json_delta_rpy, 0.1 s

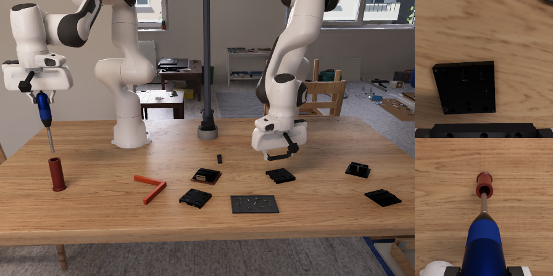R 465 -546 329, 0 0 -100, 0 -100 0, 35. L 444 240 106, 0 1 -100, 26 -97 -1, 77. Camera 1541 -49 631, -92 3 -38, 3 100 0

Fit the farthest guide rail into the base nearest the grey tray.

{"right": {"position": {"x": 0.0, "y": -0.1, "z": 0.0}, "grip": 0.00}, "left": {"position": {"x": 0.1, "y": -23.2, "z": 0.1}, "rotation": {"roll": -0.1, "pitch": 0.0, "yaw": -3.1}, "grip": 0.85}}
